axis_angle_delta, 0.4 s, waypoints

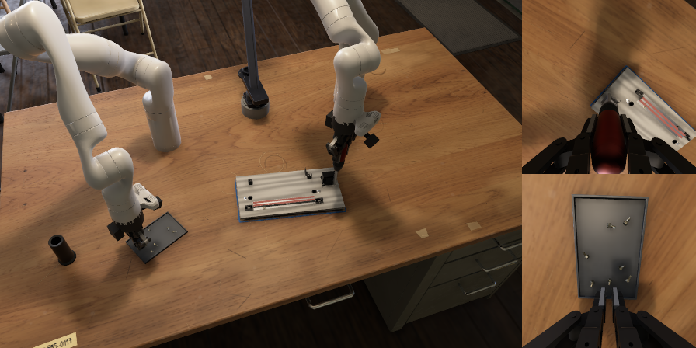R 445 -477 44, 0 0 -100, 89 46 0, 8. L 414 123 166, 1 1 -100, 50 -86 -1, 32. Camera 1155 -357 1109, -60 20 -77, 31 95 0

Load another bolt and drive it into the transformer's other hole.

right gripper: 0.9
left position: 0.0 0.1 -0.5; rotation: 0.75 0.62 0.20 0.3; gripper: 0.0
